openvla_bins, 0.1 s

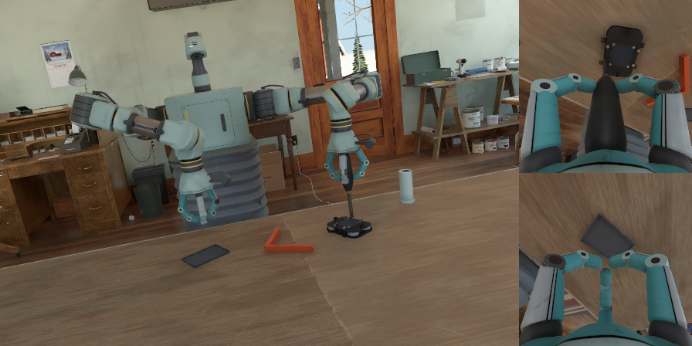R -155 135 1153, 15 96 24, -69 27 -67, 12, tips 0 -14 133, 12 7 133, -12 7 133. L 252 24 1206, 15 96 24, -28 27 -92, 30, tips 0 24 132, 21 -11 132, -19 -10 132. Base. Camera 1247, -15 -96 -24

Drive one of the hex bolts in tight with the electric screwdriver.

128 128 128 128 128 128 21 128 128 128 128 128 128 128 128 128 128 129 129 128 128 128 27 128 128 128 128 125 130 131 128 126 128 128 128
